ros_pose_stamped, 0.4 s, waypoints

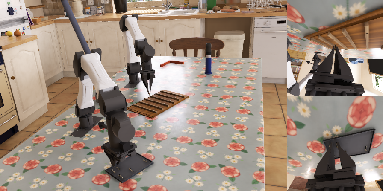R 331 -561 785, 4 -3 -100, 50 86 -1, 14. L 257 35 816, 27 -59 -76, 90 43 -1, 6. Camera 767 -1321 1389, -34 86 -38, 94 34 -7
right_pose: {position: {x: 0.3312, y: -0.5614, z: 0.7852}, orientation: {x: 0.260, y: 0.965, z: -0.009, w: 0.022}}
right_gripper: {position: 0.0145}
left_pose: {position: {x: 0.2571, y: 0.0348, z: 0.8160}, orientation: {x: 0.500, y: 0.793, z: -0.189, w: 0.291}}
left_gripper: {position: 0.0062}

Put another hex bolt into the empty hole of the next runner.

right_pose: {position: {x: 0.3326, y: -0.5594, z: 0.7753}, orientation: {x: 0.260, y: 0.965, z: -0.008, w: 0.020}}
right_gripper: {position: 0.0105}
left_pose: {position: {x: 0.2572, y: 0.0348, z: 0.8160}, orientation: {x: 0.501, y: 0.793, z: -0.189, w: 0.292}}
left_gripper: {position: 0.0045}
